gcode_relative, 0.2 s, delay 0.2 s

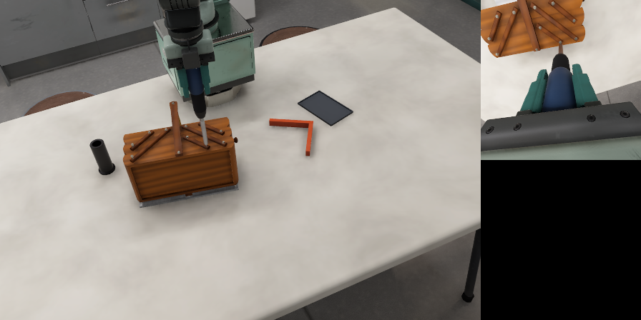R 436 -153 339, 1 0 -100, 22 97 0, 34. Camera 1240 -337 920, -67 22 -70, 39 92 -8

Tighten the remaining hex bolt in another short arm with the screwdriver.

G91 G1 X-3.2 Y0.4 Z0.2 A0.0 B0.0 C0.0 S1.0
